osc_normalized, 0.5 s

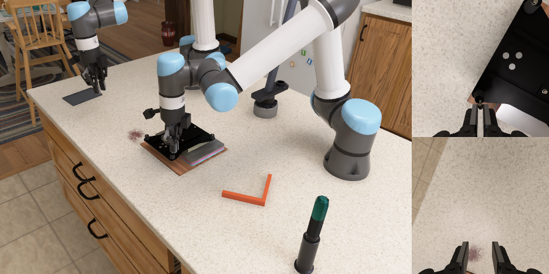R 561 -348 168, -5 9 -99, -87 -49 0, 30. L 517 60 103, 0 -1 -100, -87 -50 0, 6. Camera 1036 817 761, -54 -62 -57, -76 65 1

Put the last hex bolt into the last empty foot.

[-0.016, -0.129, 0.015, -0.118, -0.065, 0.003, 0.30, 0.000, 0.000, 0.000, 0.000, 0.000, 0.000, 1.00]
